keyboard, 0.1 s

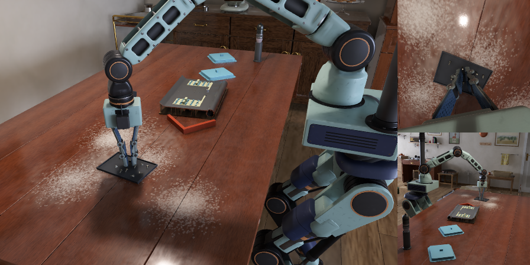R -203 530 788, -1 100 3, 99 0 16, 10. Base. Camera 554, 0 49 87, 100 0 0

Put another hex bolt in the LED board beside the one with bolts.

> a1 x5
